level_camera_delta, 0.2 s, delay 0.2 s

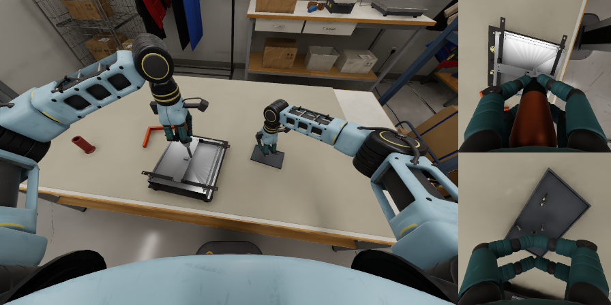R 163 577 419, -1 100 0, 25 0 -97, 0, tips 19 -4 108, 19 4 108, -19 6 109, -19 -6 109. L -141 358 309, 1 100 -1, 0 -1 -100, 7, tips 21 11 128, 19 -12 130, -19 -3 129, -19 7 130. Base. Head 0 55. Camera 623, 0 82 57, 100 0 0

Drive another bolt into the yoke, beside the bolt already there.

R503487472500577500500t500502499i500498499m500496498r500504498 L500499500500500500494t497484491i500528483m500527480r500470479 B500500500
